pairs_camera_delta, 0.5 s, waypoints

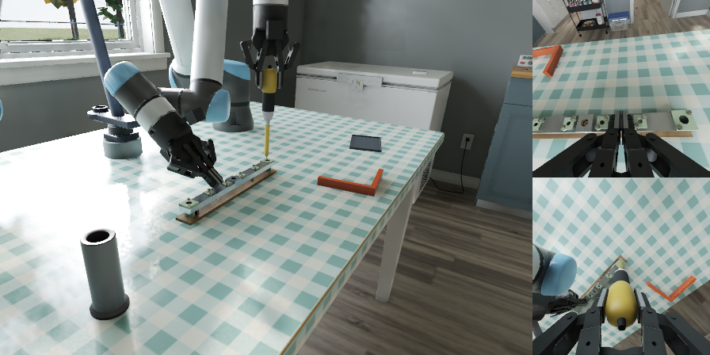R 7 -230 826, -2 93 36, 98 -6 20, 36. L -112 -2 732, 68 73 -6, -52 42 -74, 2. Camera 342, 3 -92 -39

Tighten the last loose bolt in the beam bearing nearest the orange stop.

R: position x=-1 y=+8 z=+3 grip=-11 | L: position x=+1 y=+5 z=+2 rotation rx=+0.5 ry=+0.0 rz=+0.1 grip=+4
